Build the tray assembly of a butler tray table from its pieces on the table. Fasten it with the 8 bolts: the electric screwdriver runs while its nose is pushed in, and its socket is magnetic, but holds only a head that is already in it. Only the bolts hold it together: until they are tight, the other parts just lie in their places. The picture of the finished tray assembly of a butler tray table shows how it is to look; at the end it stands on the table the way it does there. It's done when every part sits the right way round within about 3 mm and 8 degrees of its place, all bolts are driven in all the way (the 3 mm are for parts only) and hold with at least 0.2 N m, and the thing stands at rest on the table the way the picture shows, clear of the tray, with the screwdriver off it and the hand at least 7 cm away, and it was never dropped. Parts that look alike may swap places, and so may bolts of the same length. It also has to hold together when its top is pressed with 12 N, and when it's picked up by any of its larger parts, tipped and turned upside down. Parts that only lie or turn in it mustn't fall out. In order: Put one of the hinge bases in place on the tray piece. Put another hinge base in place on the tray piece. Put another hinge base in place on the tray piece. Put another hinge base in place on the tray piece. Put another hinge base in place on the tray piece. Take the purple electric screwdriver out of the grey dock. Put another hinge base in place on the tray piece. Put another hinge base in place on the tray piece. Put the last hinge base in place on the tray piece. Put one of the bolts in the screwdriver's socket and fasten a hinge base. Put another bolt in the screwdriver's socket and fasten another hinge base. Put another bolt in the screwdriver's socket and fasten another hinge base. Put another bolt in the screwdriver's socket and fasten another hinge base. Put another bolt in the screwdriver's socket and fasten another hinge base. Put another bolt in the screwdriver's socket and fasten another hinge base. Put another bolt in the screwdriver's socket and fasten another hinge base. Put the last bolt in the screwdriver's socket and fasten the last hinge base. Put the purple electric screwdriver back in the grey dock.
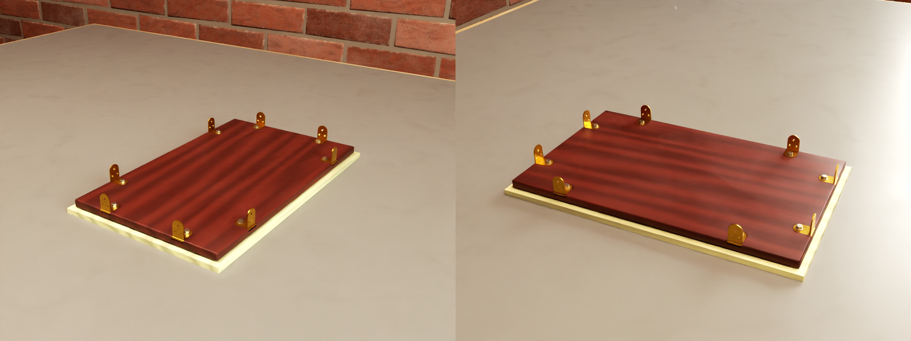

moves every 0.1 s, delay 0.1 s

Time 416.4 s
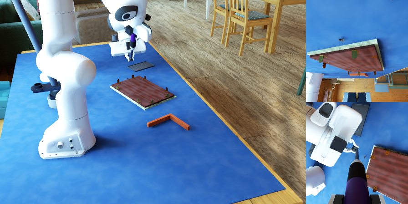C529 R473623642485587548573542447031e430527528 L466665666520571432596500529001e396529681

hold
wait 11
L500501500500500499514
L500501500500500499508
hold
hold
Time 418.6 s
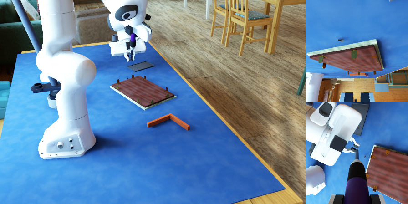C529 R473622642485587547573542447031e429527527 L466664667521571432596500529009e396529681

R524488491496500499500 L504478520503504497500
R539493494492500498500 L510469519506507495500
R550502496488500496500 L515463514509511493500
R553508491486500495500 L517461508510513492500
R549511482487500496500 L517462504510513492500
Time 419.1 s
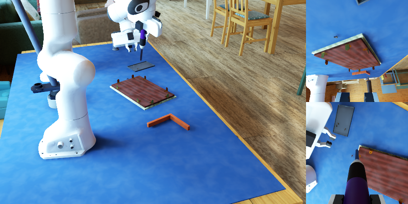C529 R489618638488593535575532442031e434528528 L470651675519575437598490518018e384526683

R541511469487500496500 L518462503510513492500
R532510459487501495500 L518462504510514492500
R522510456487500495500 L518461505510514492500e485499503
R515514456487500496500 L519461505510514493500
R509519465490500497500 L520460506509514494500
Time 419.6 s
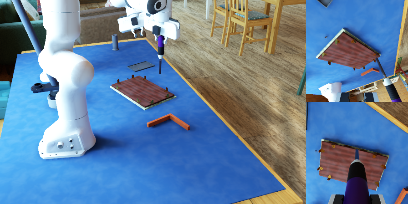C529 R509624621496599510577510436031e440530530 L479631678516583447596475489018e373525683

R506522476494500498500 L520461508509515494500
R502520489497500499500 L520462511509515494500
R500515497 L518467513509515494500
R500509501 L513487519509515495500
R501505501 L506510523508515496500
